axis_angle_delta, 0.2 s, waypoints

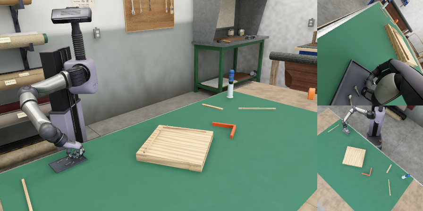R 192 -539 4, 0 0 -100, 88 48 0, 0, tips 15 34 90, 16 45 91, 6 37 55, -8 35 48. Base. Camera 715 -1499 654, -12 92 -37, 99 11 -4

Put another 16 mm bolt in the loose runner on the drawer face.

position: 0.0 0.0 1.4; thumb: 0.0 0.1 -0.1; index: 0.0 -0.1 -0.1; middle: 0.0 0.0 0.2; ring: 0.0 0.0 0.0
base: 0.0 0.0 0.0
